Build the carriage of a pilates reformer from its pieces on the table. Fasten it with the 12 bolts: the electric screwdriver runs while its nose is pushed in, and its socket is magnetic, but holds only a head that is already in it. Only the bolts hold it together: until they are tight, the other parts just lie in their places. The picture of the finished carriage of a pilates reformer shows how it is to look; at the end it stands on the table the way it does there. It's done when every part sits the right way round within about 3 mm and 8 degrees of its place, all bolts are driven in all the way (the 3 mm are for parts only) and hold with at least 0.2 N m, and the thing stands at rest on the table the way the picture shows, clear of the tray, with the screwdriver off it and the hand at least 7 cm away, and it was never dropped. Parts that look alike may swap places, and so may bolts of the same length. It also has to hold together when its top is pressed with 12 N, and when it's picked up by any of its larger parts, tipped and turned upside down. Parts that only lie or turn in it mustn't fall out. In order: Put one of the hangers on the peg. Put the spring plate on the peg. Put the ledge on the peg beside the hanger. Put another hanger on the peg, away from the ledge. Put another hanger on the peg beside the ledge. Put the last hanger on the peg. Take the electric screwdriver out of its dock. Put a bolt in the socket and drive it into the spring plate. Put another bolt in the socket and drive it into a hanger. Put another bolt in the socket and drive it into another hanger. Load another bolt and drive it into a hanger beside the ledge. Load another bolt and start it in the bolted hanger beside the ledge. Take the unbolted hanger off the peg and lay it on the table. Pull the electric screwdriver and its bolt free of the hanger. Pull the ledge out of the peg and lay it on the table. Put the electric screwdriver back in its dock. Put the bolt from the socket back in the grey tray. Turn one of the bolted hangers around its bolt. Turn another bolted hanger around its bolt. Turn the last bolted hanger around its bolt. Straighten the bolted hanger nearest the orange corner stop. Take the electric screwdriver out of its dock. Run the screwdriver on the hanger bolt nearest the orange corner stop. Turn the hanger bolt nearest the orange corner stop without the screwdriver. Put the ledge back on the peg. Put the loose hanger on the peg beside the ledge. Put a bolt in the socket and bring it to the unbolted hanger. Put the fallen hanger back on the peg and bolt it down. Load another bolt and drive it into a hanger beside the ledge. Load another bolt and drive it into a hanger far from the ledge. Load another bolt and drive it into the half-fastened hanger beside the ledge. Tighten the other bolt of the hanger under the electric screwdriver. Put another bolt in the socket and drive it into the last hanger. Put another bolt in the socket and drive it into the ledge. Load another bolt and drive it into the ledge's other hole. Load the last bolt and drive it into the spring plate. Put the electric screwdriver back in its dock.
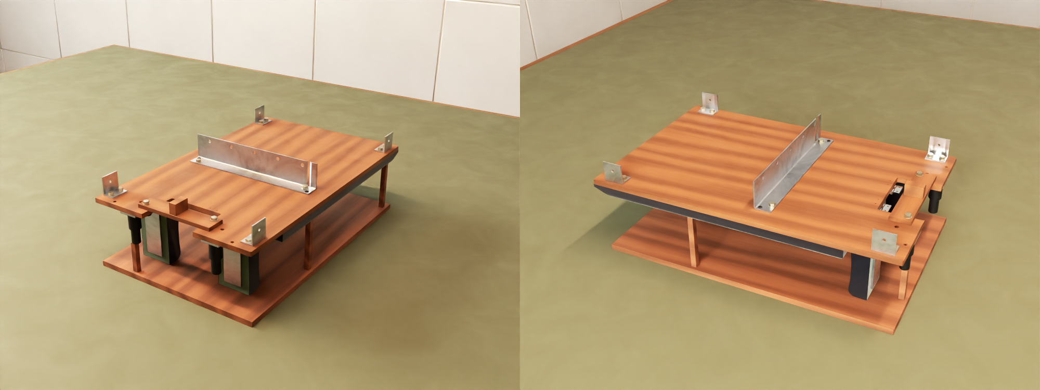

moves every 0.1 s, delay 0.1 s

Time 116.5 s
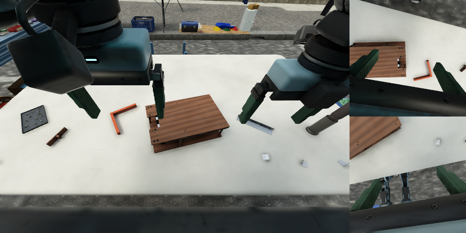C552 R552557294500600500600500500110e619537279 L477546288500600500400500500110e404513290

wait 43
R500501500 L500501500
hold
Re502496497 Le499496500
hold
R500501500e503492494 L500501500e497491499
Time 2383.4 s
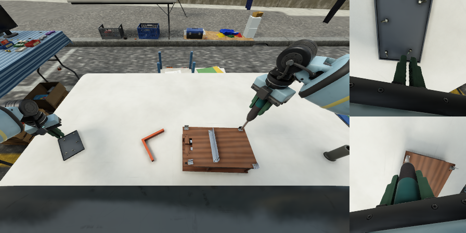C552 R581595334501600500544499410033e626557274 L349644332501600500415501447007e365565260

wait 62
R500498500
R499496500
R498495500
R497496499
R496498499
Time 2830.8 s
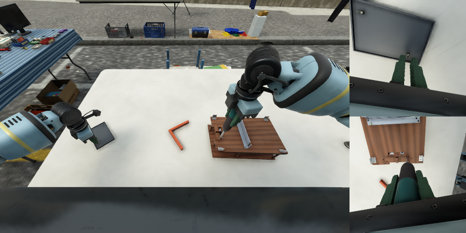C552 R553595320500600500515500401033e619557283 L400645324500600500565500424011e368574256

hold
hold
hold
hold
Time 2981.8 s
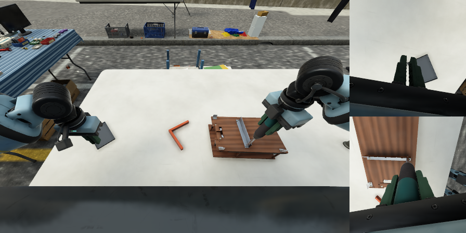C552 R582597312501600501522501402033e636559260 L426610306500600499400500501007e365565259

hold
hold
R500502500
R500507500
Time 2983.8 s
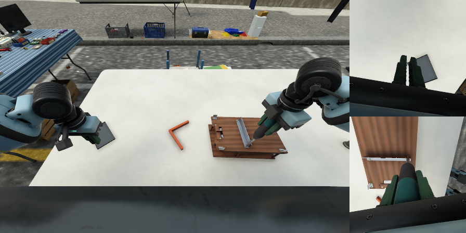C552 R583598312501600501520501402033e637559260 L426610306500600500400500501007e366565259

R500495500
hold
hold
hold
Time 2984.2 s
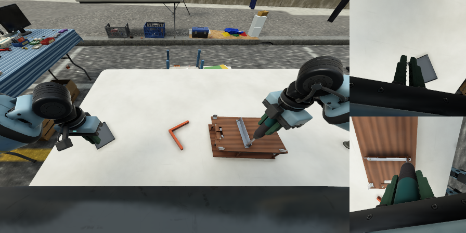C552 R583597312501600501520501402033e637559260 L426610306500600499400500501007e365565258

hold
hold
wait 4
R500501500500501500500
R500506500
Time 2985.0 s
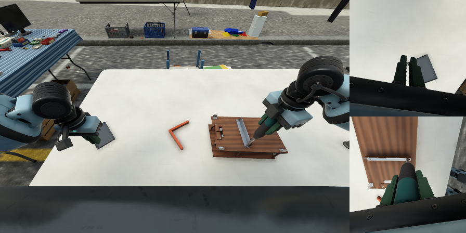C552 R583597312501600501519501402033e637559260 L426610306500600500400500501007e365565259

R500507500
R500501500
hold
R500501500
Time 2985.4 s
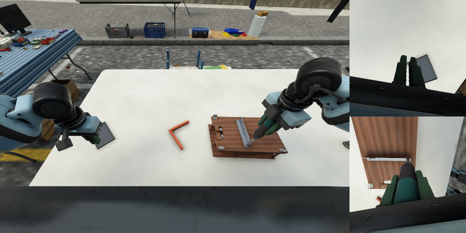C552 R583597312501600501519501402033e637559260 L426610306500600499400500501007e366565259

hold
hold
hold
hold
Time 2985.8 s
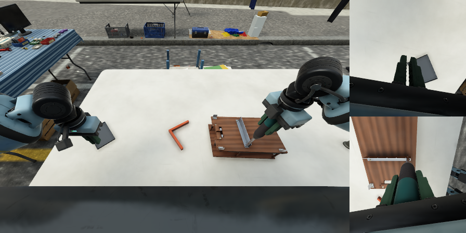C552 R583597312501600501519501402033e637559260 L426610306500600499400500501007e365565259

hold
R500498500
R501494500
R501493500
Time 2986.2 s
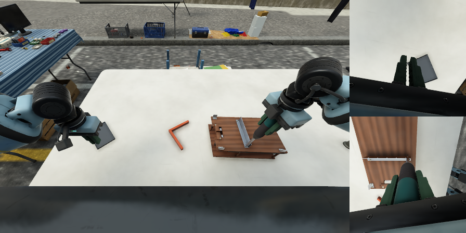C552 R583597312501600501519501402033e637559260 L426610306500600499400500501007e365565259

hold
hold
hold
hold
hold
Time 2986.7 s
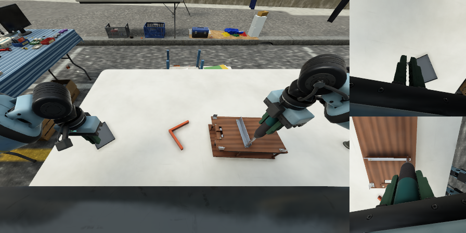C552 R583596312500600501519501402033e637559260 L426610306500600499400500501007e365565259

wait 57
R500498500
R500495500
R500491500
R500487500
R501484500
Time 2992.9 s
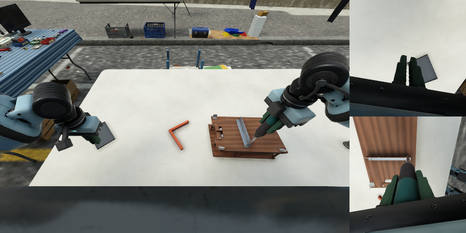C552 R583593312501600501519501402033e636558261 L426610306500600499400500501007e365565259

R501485499
R500486499e501491502
R499482500e501486503
R499478500e500484503
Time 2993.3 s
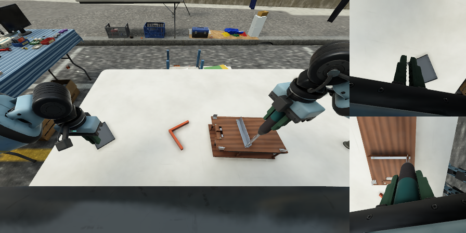C552 R583586312501600501519501402033e636554262 L426610306500600499400500501007e365565259

R500482500
R500489500e500491501
R500494500
R500495500
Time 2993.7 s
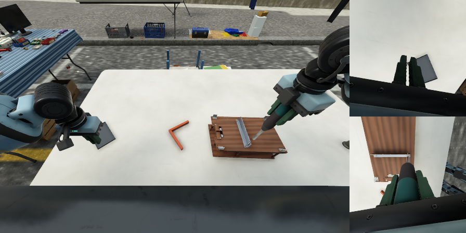C552 R583581313501600501519501402033e636551263 L426611306500600499400500501007e366565259

hold
hold
hold
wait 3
B502496500
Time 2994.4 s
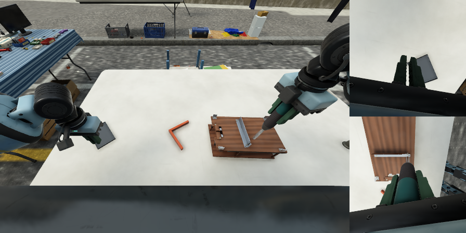C552 R583581312501600501519501402033e636551263 L426611306500600499400500501007e365565259

B506490500
B511483500
B515477500
B518472500
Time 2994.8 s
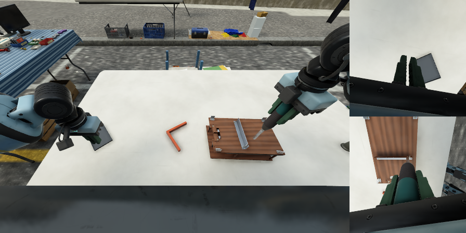C551 R587579316501600501519501402033e639548265 L430608309500600500400500500007e368562260

B520468500
B521466500
B521465500
B521466500
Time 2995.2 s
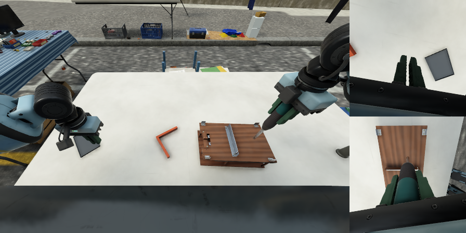C552 R586582315501600501518501402033e639552265 L429612310500600499400500501007e368566263

B520468500
B519471500
B516475500
B512480499
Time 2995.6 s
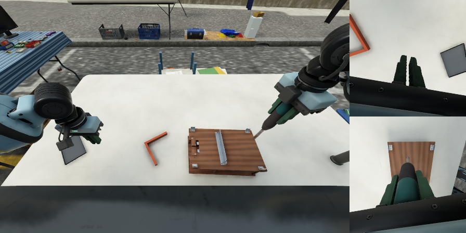C552 R585582314501600501519501402033e638551264 L427611308500600499400500501007e367565261

B508486499
B504493500
hold
hold
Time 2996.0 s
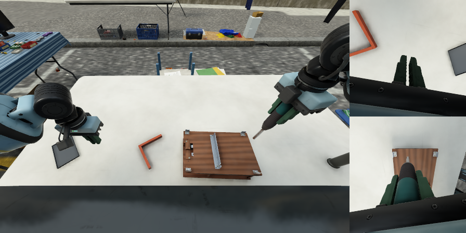C552 R583578315501600501519501402033e637548266 L426608307500600499400500500007e366562260

hold
hold
hold
hold
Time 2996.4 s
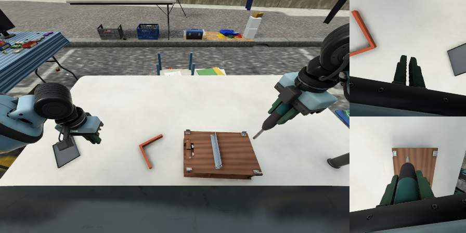C552 R584581312501600501519501402033e637550263 L426610306500600499400500500007e366564258

hold
hold
hold
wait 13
R500497500
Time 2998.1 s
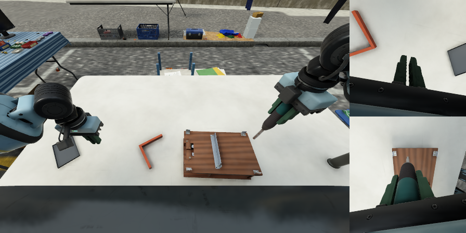C552 R583580312501600501519501402033e637550263 L426610305500600499400500500007e366564258

R500492500
R504487499500501500500e502490498
R511483498500504500500
R523485497500509500500
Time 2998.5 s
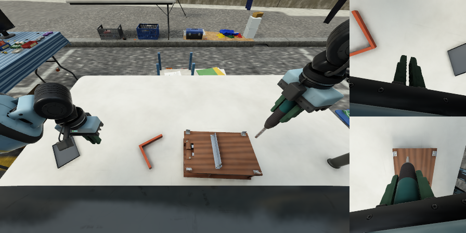C552 R587575312501600501515501401033e638547262 L426610305500600499400500500007e366564258

R535492495500514500500
R542499494500519500500
R545501494500523500500
R544502495500525500500
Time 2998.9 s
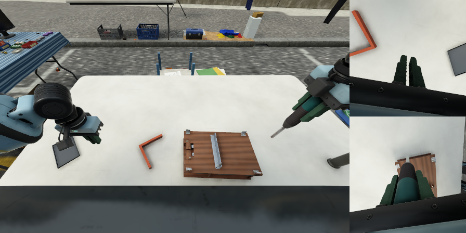C552 R602575310501600501490501401033e643545250 L426610305500600500400500500007e366564258

R543503495500526500500
R541503495500527500500
R540503494500528500500
R540502495500528500500
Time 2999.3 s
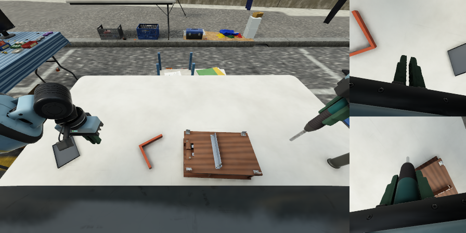C552 R620576307500600500451500413033e646543238 L426610305500600499400500500007e366564258

R539502495500528500500
R538502495500529500500
R538502495500529499500
R539502495500529499500
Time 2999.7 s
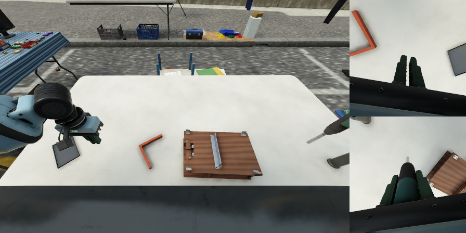C552 R637578305500600500419500441033e647542231 L426610305500600500400500500007e366564258

R539502495500529500500
R539502495500529500500
R538503495500529500500
R539503495500528500500
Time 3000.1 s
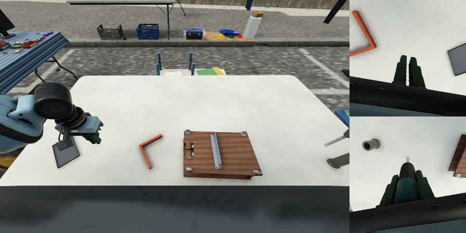C552 R656580303500600500401500487033e648541229 L426610305500600500400500500007e366564258

R541502495500527499500
R542502495500526499500
R542502495499526500500
R543503495499524500500
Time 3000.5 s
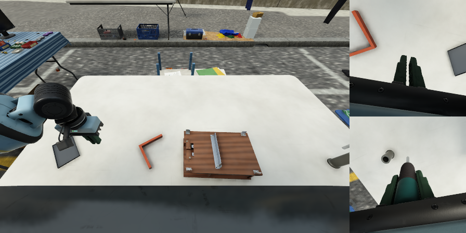C552 R674581301499600499403500526033e648541230 L426610305500600500400500500007e366564258

R543504495500521499500
R539505495500518499500
R532506496500513499500
R521508498500508499500e498500511
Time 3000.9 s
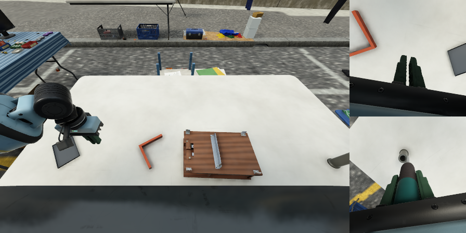C552 R690584299500600499413500549033e647544237 L426610305500600499400500500007e366564258

R510507500
R502505500
R499504500
hold
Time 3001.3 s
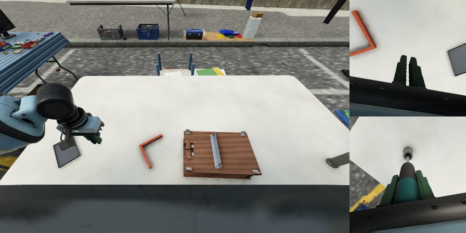C552 R690587295500600499413501550033e645544234 L425610302500600499400500501007e365564255

hold
hold
R500499500
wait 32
R500501500
R500503501
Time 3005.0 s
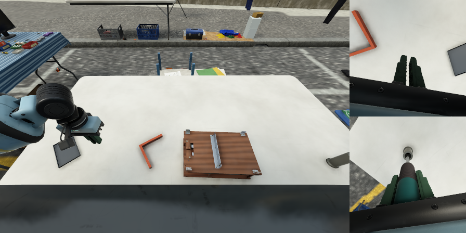C552 R692588299500600499413501549033e646544239 L426611306500600499400500500007e366564258

R500508501
R500513501
R500518500500500501500
R500522500
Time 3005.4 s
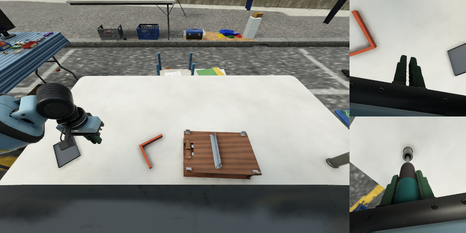C552 R692595300499600499413500549033e646545239 L426611306500600499400500500007e366564258

R500524500
R500524500
R499524500
R499523499
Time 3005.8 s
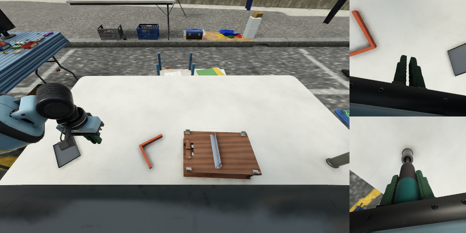C552 R692606300499600499413500549033e646548239 L426611306500600499400500500007e366564258

R500520499
R500516500
R500510500
R500504500
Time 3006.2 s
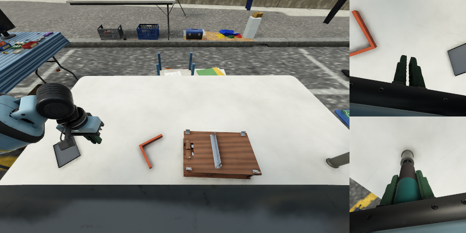C552 R692612300499600499413500549033e646549239 L426611306500600499400500500007e366565258

R500501499
R499501500
hold
R500499500
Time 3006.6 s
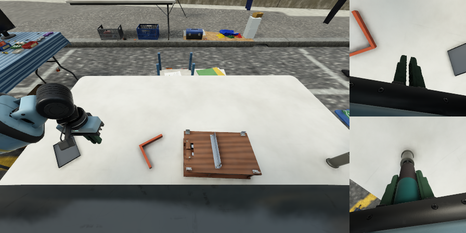C552 R692613300499600499413500549033e646550239 L426611306500600499400500500007e366565258

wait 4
R500500500
R500502500
R500503500
R499503500
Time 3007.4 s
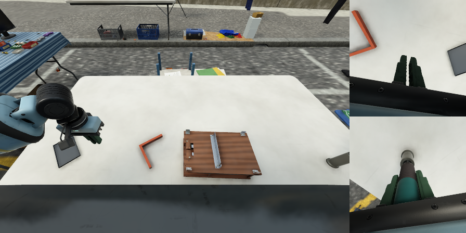C552 R692614300499600499413500549033e646550240 L426611306500600499400500500007e366565258

R499503500
R500503500
R500503500
R500503500
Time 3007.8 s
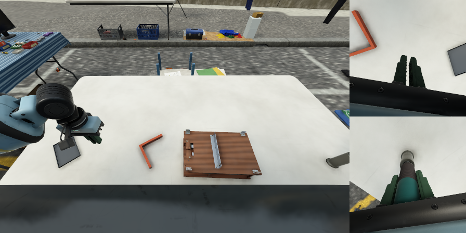C552 R692616300499600499413500549033e646551240 L426611306500600499400500500007e366565258

R500498500
hold
hold
hold
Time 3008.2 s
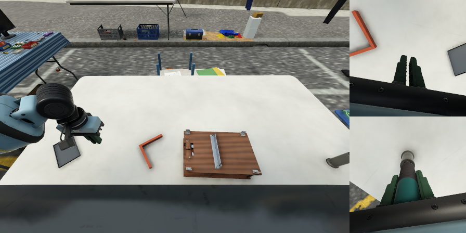C552 R692616300499600499413500549033e646551240 L426611306500600499400500500007e366564258

hold
hold
hold
R499500500500500500529
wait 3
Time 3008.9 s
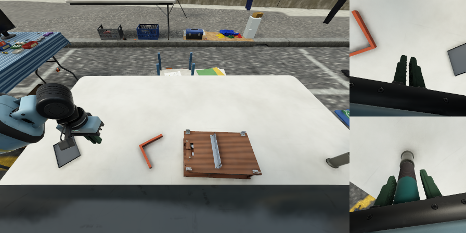C552 R692616300499600499413500549062e646551240 L426611306500600500400500500007e366565258

hold
R500498500
R500495500
R500489500
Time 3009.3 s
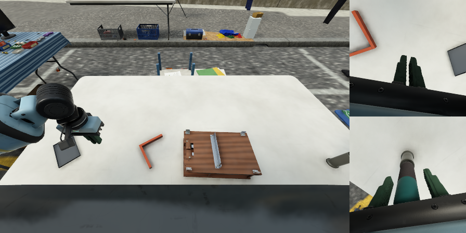C552 R692614300499600499413500549062e646550240 L426611306500600499400500500007e366565258

R500483500
R500476500
R500470500
R500467500
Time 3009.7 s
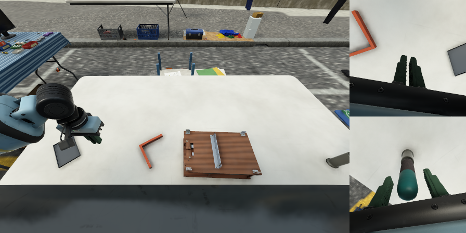C552 R692603300500600499413500549062e646548238 L426611306500600499400500500007e366565258

R500467500
R500471500
R500476500
R500484500
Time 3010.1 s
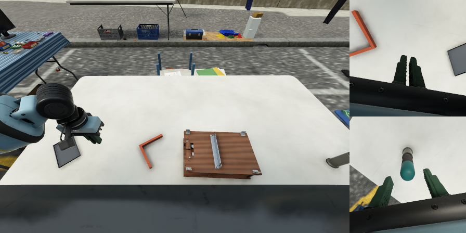C552 R692592300500600499413500549062e646546239 L426611306500600499400500500007e366565258

R500491500
R499496501
R500498501
R500499501
